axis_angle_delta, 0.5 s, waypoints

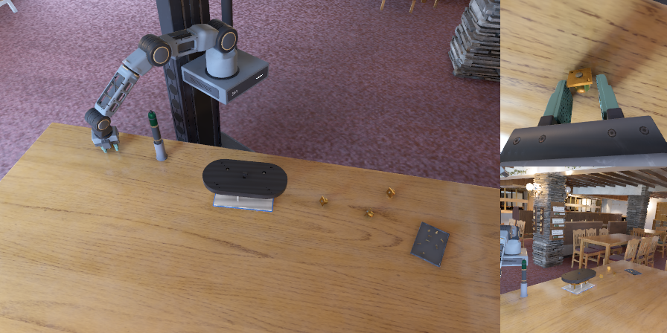R -56 -567 16, -19 13 -97, 56 83 0, 36. Base. Camera 1105 -1019 1088, -44 52 -73, 75 66 1

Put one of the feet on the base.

position: 0.0 0.0 0.0; rotation: -0.30 -0.78 0.54 0.4; gripper: 2.9
base: 0.0 0.0 0.0
